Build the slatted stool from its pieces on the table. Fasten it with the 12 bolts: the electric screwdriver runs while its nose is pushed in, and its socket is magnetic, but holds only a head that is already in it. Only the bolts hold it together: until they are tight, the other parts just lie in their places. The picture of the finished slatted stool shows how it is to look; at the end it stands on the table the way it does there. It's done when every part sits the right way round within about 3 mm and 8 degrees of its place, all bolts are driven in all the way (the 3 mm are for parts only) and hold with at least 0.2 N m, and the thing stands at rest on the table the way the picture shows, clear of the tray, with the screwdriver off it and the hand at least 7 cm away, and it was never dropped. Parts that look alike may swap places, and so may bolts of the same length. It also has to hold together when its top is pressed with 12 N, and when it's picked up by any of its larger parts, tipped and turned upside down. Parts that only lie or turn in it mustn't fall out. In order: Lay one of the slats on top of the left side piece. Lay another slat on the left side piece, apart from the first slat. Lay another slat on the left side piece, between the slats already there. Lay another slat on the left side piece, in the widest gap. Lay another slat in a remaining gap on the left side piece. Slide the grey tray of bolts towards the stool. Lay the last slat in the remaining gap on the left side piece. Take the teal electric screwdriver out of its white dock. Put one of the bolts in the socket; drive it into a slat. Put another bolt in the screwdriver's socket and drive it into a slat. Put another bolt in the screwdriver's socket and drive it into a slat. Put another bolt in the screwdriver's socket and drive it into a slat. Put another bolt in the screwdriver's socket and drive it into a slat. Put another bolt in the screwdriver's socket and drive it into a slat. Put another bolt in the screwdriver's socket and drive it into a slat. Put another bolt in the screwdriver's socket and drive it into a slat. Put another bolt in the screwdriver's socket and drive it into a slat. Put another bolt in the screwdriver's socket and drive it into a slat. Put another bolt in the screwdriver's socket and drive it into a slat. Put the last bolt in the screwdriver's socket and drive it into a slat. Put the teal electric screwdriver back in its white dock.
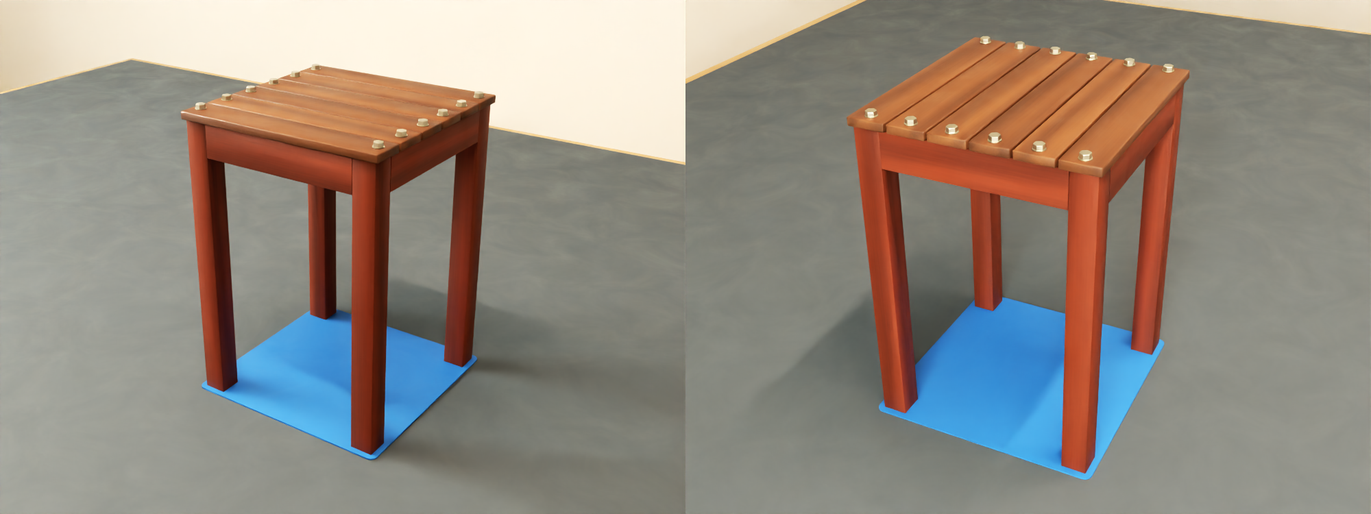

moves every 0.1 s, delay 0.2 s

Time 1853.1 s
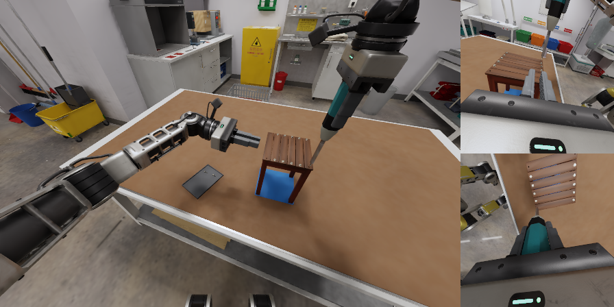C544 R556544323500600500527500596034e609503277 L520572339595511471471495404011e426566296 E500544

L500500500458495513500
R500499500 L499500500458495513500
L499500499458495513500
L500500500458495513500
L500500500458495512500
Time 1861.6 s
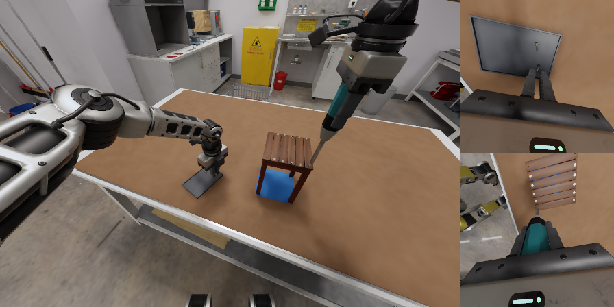C544 R556544323500600500527500596034e609502276 L484626351500600500568500573011e441534307 E500544

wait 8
R499499500
R499500500
R498500500500500499500e500505504
R499500500
hold
hold
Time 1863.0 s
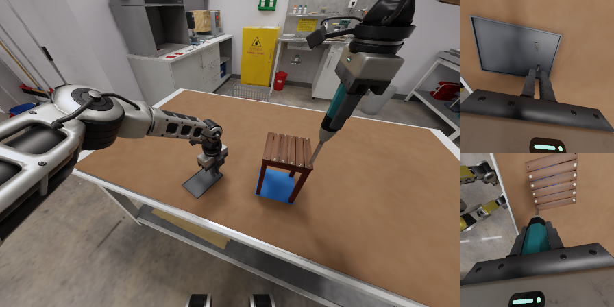C544 R555545323501600499527500596034e609503278 L484626351500600500568500573011e441534307 E500544

hold
hold
hold
hold
hold
hold
hold
L500500500
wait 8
R500501500e501505502
R500503500
R500503500
hold
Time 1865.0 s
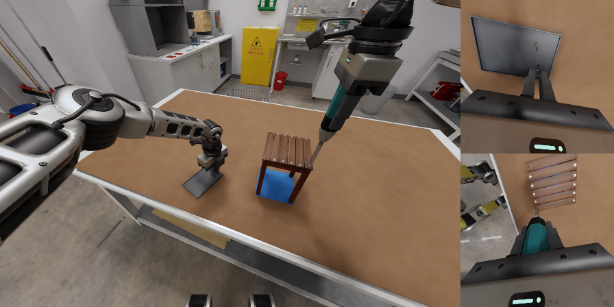C544 R555546323501600500527500596034e609505278 L484627351500600500568500573011e441534307 E500544

hold
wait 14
R500501500
R500505500e501507502
R500507500
R500506500
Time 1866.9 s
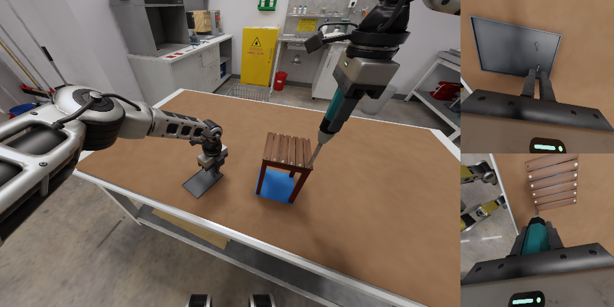C544 R555547323501600499527500596034e610506279 L484627351500600500568500573011e441534307 E500544

hold
hold
hold
hold
hold
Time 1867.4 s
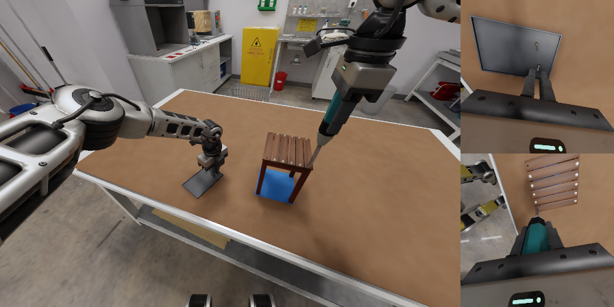C544 R555548323501600500527500596034e610507279 L484626351500600500568500573011e441534308 E500544

hold
hold
hold
hold
hold
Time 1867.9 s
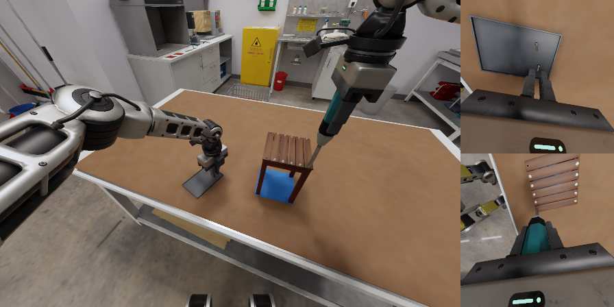C544 R555548323501600499527500596034e610507279 L484626351500600500568500573011e441534308 E500544

hold
hold
hold
hold
hold
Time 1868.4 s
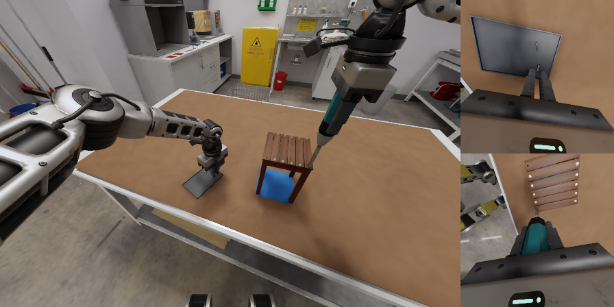C544 R555548323501600499527500596034e610507279 L484626351500600500568500573011e441534308 E500544

hold
hold
hold
hold
hold
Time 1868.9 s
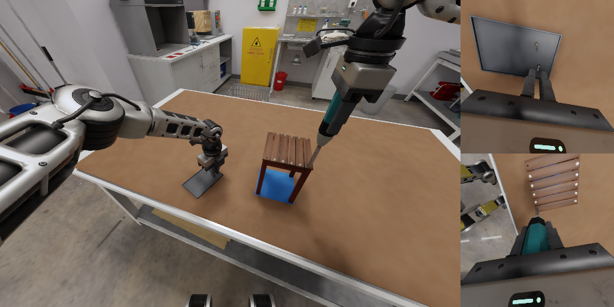C544 R555548323501600499527500596034e610507279 L484626351500600500568500573011e441534308 E500544

hold
hold
hold
hold
hold
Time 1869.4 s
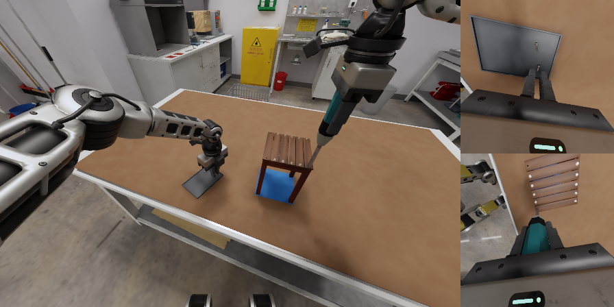C544 R555548323501600499527500596034e610507279 L484626351500600500568500573011e441534308 E500544

hold
hold
hold
hold
hold
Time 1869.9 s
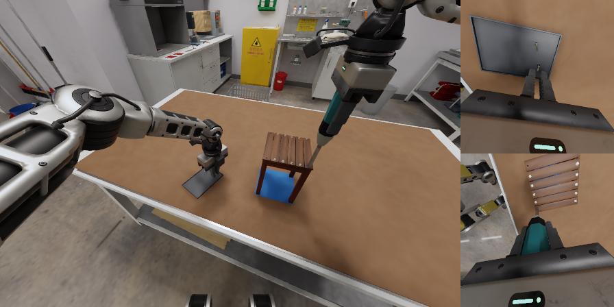C544 R555548323501600499527500596034e610507279 L484626351500600500568500573011e441534308 E500544

hold
hold
hold
hold
hold
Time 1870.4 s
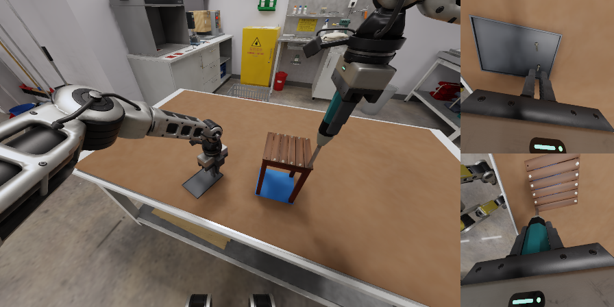C544 R555548323501600499527500596034e610507279 L484626351500600500568500573011e441534308 E500544

hold
hold
hold
hold
hold
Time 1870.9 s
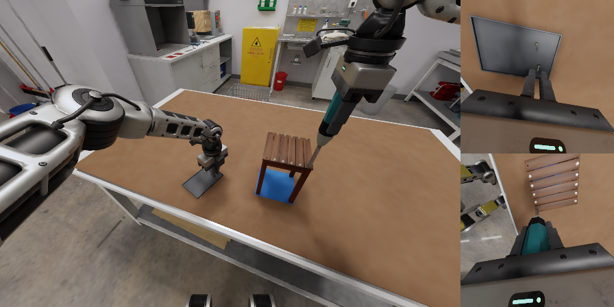C544 R555548323501600499527500596034e610507279 L484626351500600500568500573011e441534308 E500544

hold
hold
hold
hold
hold
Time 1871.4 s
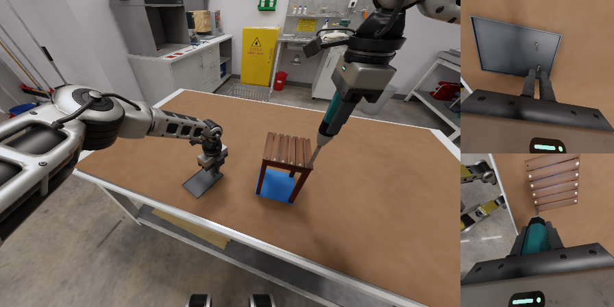C544 R555548323501600499527500596034e610507279 L484626351500600500568500573011e441534308 E500544

hold
hold
hold
hold
hold
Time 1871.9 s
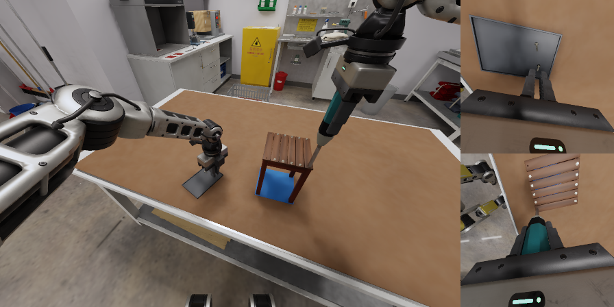C544 R555548323501600499527500596034e610507279 L484626351500600500568500573011e441534308 E500544

hold
hold
hold
hold
L500505500500499500500
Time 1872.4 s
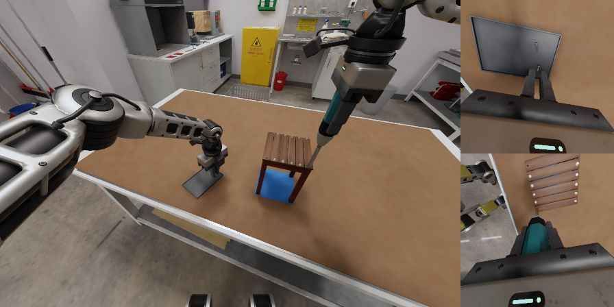C544 R555548323501600499527500596034e610507279 L484626351500600500568500573011e441534308 E500544

L500511500500498500500
L500514500500497500500
L500509501
hold
hold
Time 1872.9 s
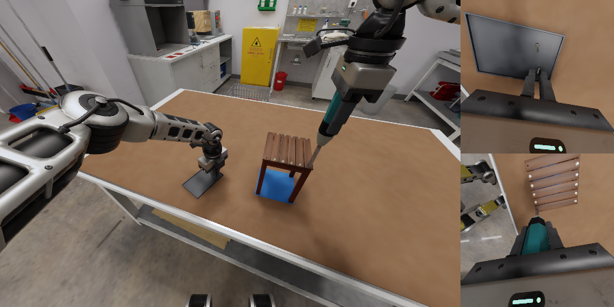C544 R555548323501600500527500596034e610507279 L484631351500600500566500576010e442537307 E500544

hold
hold
hold
hold
hold
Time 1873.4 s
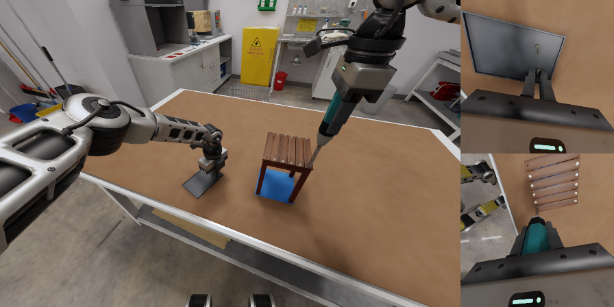C544 R555548323501600500527500596034e610507279 L484631352500600500566500576011e442537307 E500544

hold
hold
hold
hold
hold
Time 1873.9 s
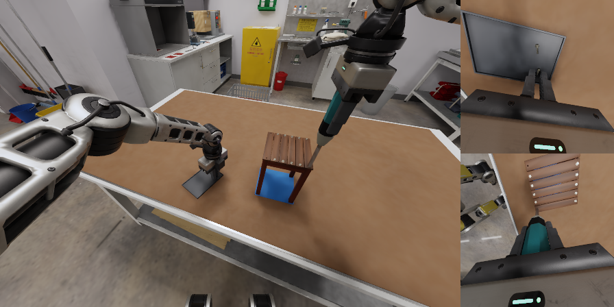C544 R555548323501600500527500596034e610507279 L484631352500600500566500576011e442537307 E500544

hold
hold
hold
hold
hold
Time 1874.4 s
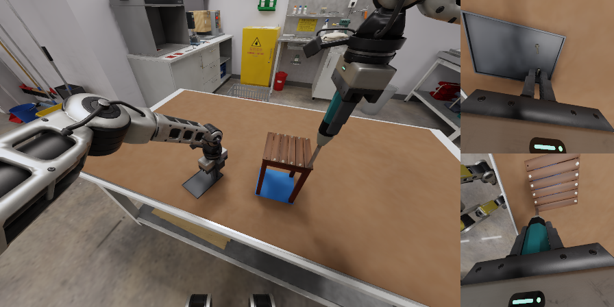C544 R555548323501600500527500596034e610507279 L484631352500600500566500576011e442537307 E500544

hold
hold
hold
hold
hold
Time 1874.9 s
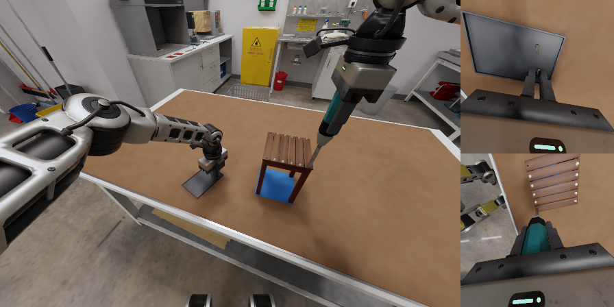C544 R555548323501600500527500596034e610507279 L484631352500600500566500576011e442537307 E500544

hold
hold
hold
hold
L500501500500500500489
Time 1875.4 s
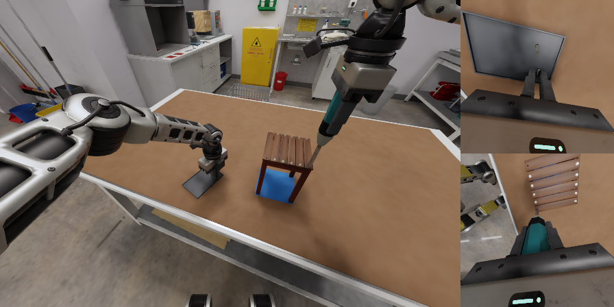C544 R555548323501600500527500596034e610507279 L484631352500600500566500576011e442537307 E500544

hold
R500504501
hold
R500504501
R500504500
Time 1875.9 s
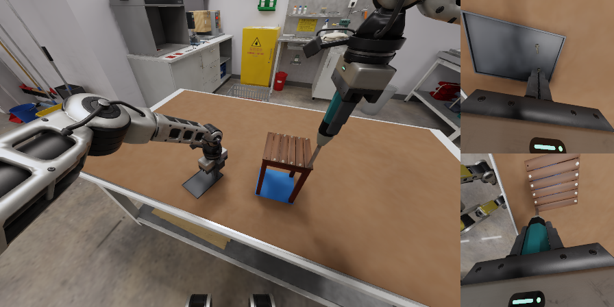C544 R555548323501600499527500596034e610507279 L484631352500600500566500576002e442537308 E500544

hold
R500504500
hold
R500505501 L500499500
L500496500e495501500
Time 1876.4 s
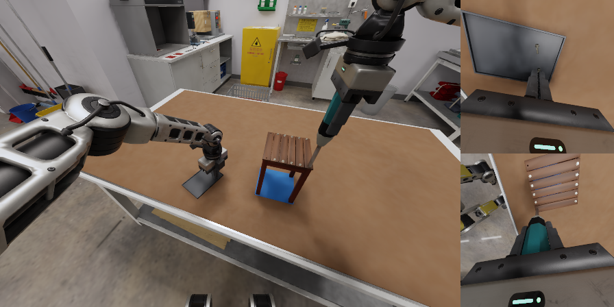C544 R555549323501600500527500596034e610507279 L484631352500600500566500576002e442537308 E500544

R500505501 L500492500
L500488500e493496500
L501484501
L500484501
L500486501
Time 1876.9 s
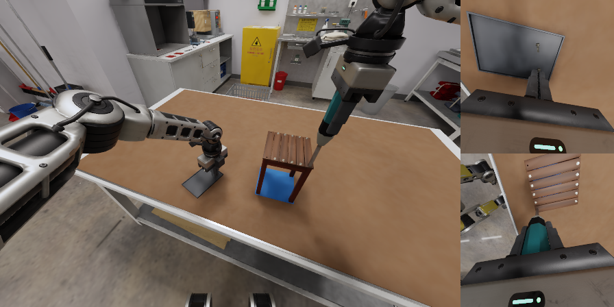C544 R555548323501600499527500596034e610507279 L484626351500600500566500576002e439534307 E500544

L500489500500502500500
L500494501500517500500
L500498501500534500500
L500501500500543500500
L499501499500545500500
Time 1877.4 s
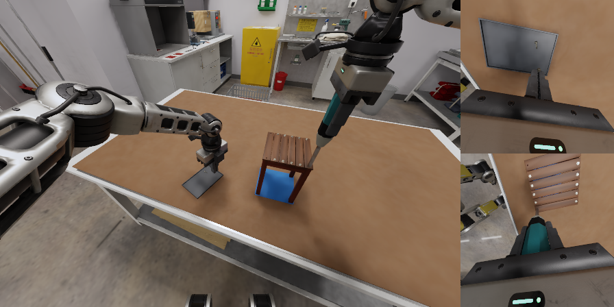C544 R555549323501600499527500596034e610508279 L484621352500600500582500557002e437532308 E500544

L499500500500545500500
L500500501500545500500
L500501501500545500500
L500501500500545500500
L500500500500545500500
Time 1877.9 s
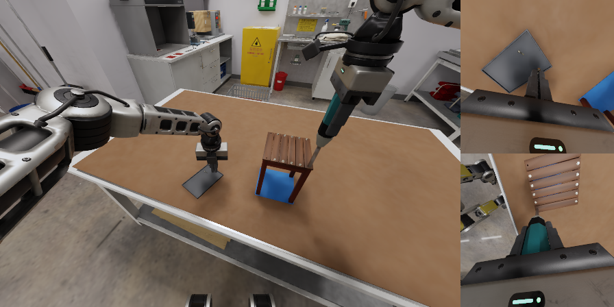C544 R555549323501600499527500596034e610508279 L484621352500600500599500485002e436535307 E500544

L501500500500543500500
L502499500501529499500
L503497499501513497500
L506492499502506493500
L510489498502506490500
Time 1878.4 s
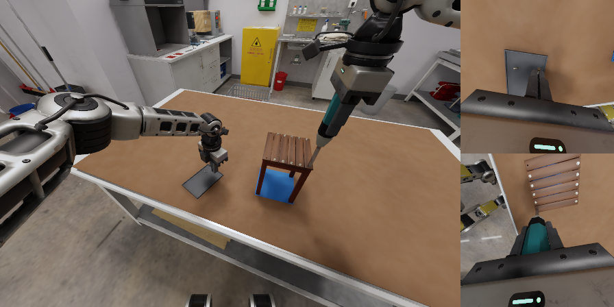C544 R555549323501600499527500596034e610508279 L484620351502600500567499426002e434535307 E500544

L512487497502508487500
L515486496503509485500
L516485496503509484500
L516484496503509484500
L515483497504509484500
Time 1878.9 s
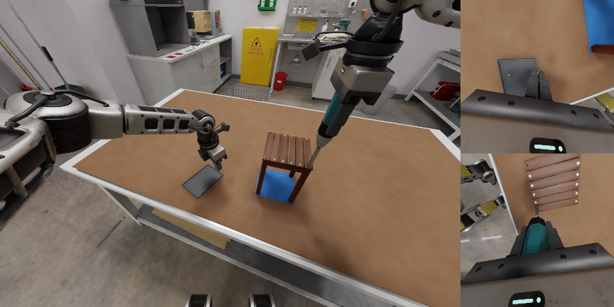C544 R555549323501600499527500596034e610508279 L490614350523597504556490418002e424535305 E500544

L515483497504510484500e484504494
L514483496503510484500
L514483496503509484500
L514483496503509485500
L515482496504510485500
